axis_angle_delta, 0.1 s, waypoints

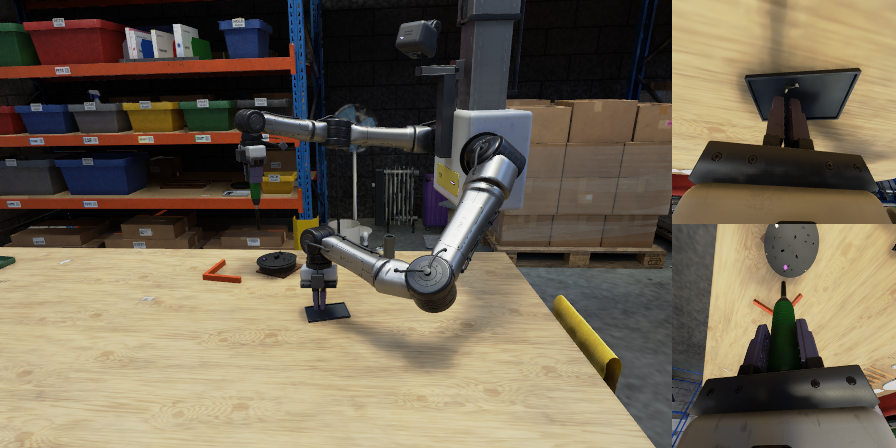R 689 -61 319, 2 1 -100, -50 87 0, 30. L 501 246 31, 2 14 -99, -99 13 0, 6. Base. Camera 512 1269 583, -6 -95 -31, -100 7 -3

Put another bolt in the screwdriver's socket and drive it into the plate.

right position: -0.1 0.0 0.0; gripper: 0.0
left position: 0.0 0.0 -0.6; gripper: 0.8
base: 0.0 -0.1 0.0
